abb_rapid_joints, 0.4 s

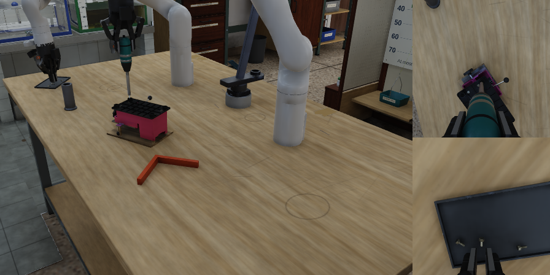R joints -24 53 17 76 -17 58 -7, 534 -626 43, -5 7 -100, -79 -61 0, 10. L joints 46 30 1 70 0 79 54, 428 -44 285, 1 0 -100, -99 15 -1, 36. Camera 906 1118 586, -50 -74 -46, -83 56 0
T_ROB_R: MoveAbsJ [-24.5,52.8,16.5,75.7,-17.2,58.2,-7.3], vmax, fine, tool0;
T_ROB_R: g_MoveTo 10.0;
T_ROB_L: MoveAbsJ [46.0,30.4,1.1,69.7,-0.3,79.4,53.6], vmax, fine, tool0;
T_ROB_L: g_MoveTo 36.3;

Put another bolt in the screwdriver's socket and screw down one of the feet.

T_ROB_R: MoveAbsJ [-24.5,53.0,16.4,75.8,-17.1,57.9,-6.9], vmax, fine, tool0;
T_ROB_L: MoveAbsJ [46.1,30.3,1.0,70.0,-0.3,79.3,53.4], vmax, fine, tool0;
T_ROB_L: g_MoveTo 26.6;
